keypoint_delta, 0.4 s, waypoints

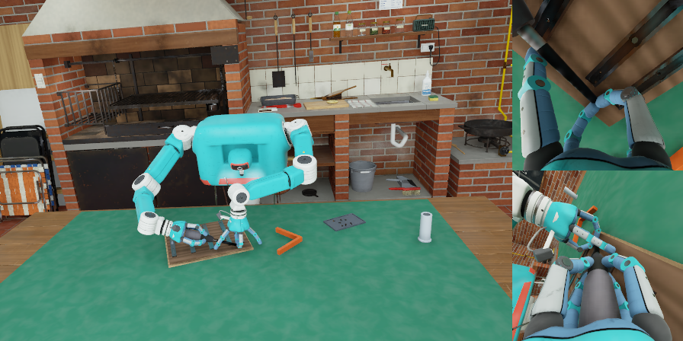R -254 721 1317, 93 37 3, -37 91 18, 22, tips 0 -17 122, 17 0 123, 0 19 123, -18 0 123. L -126 769 1320, -9 100 -2, -27 0 96, 0, tips 0 6 111, 87 0 116, 0 -6 111, -86 0 116. Base. Camera 1543, -2 33 94, 100 7 0

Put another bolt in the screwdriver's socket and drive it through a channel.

R501499503495515499506487501t500522486i470494480m500473483r530495480 L500503500498499506501499497t500497499i500500500m500503498r500500500 B500500500
